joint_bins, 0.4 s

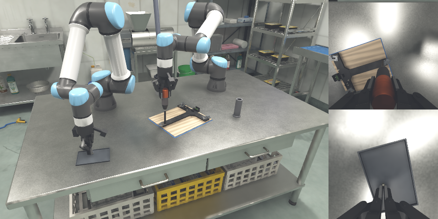R joints -31 17 123 140 90 82, 535 -552 28, 0 0 -100, 92 -40 0, 2. L joints 45 25 80 106 90 45, 435 -141 205, 2 0 -100, 0 -100 0, 35. Camera 1451 -522 700, -82 31 -48, 35 94 0

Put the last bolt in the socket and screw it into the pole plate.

128 126 127 125 128 128 0 128 128 128 128 128 128 1
